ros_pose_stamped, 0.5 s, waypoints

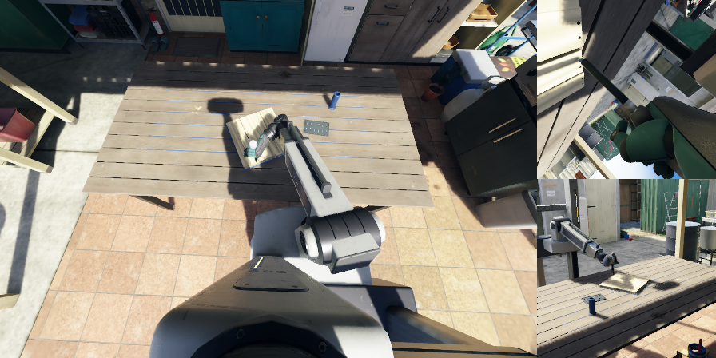R 435 314 141, -6 99 -10, -97 -8 -24, 0, tips 36 64 103, 19 31 74, 5 29 74, -8 26 69, -20 27 71. Base. Camera 10 174 884, 36 1 -93, 3 -100 0
pose: {position: {x: 0.4355, y: 0.3138, z: 0.1409}, orientation: {x: -0.597, y: 0.439, z: 0.430, w: 0.516}}
gripper: {position: 0.0000}
thumb: {thumb_x: 0.0358, thumb_y: 0.0637, thumb_z: 0.1029}
index: {index_x: 0.0191, index_y: 0.0314, index_z: 0.0735}
middle: {middle_x: 0.0054, middle_y: 0.0288, middle_z: 0.0735}
ring: {ring_x: -0.0081, ring_y: 0.0259, ring_z: 0.0692}
little: {little_x: -0.0200, little_y: 0.0274, little_z: 0.0709}
base: {forward: 0.0000, left: 0.0000, turn_left: 0.000}

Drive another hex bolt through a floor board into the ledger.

pose: {position: {x: 0.4353, y: 0.3140, z: 0.1459}, orientation: {x: -0.598, y: 0.441, z: 0.429, w: 0.514}}
thumb: {thumb_x: 0.0344, thumb_y: 0.0647, thumb_z: 0.1018}
index: {index_x: 0.0197, index_y: 0.0302, index_z: 0.0698}
middle: {middle_x: 0.0054, middle_y: 0.0288, middle_z: 0.0734}
ring: {ring_x: -0.0091, ring_y: 0.0289, ring_z: 0.0532}
little: {little_x: -0.0173, little_y: 0.0265, little_z: 0.0475}
base: {forward: 0.0000, left: -0.0001, turn_left: 0.000}
